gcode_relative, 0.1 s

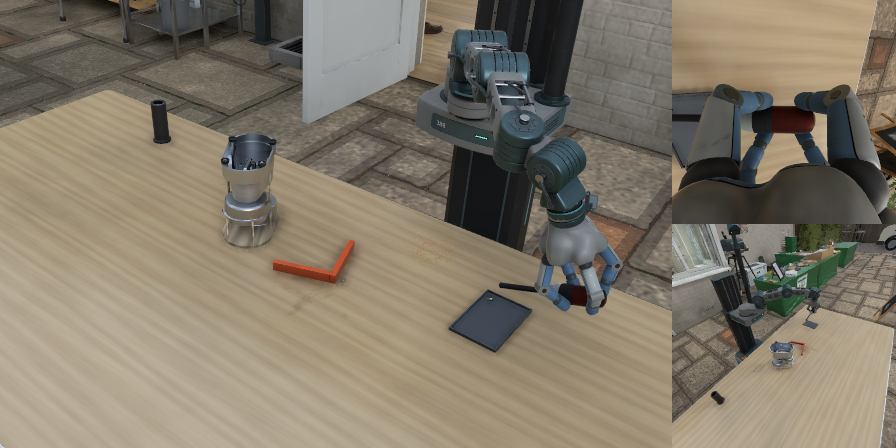R 571 501 99, -14 32 -94, 72 68 13, 48, tips 0 -33 157, 32 0 157, 0 34 156, -34 0 156. Base. Camera 1651 741 888, -68 -49 -54, -60 80 3

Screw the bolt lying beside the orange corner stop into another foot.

G91 G1 X0.1 Y-0.1 Z-7.8 A0.0 B0.0 C0.0 S33.4
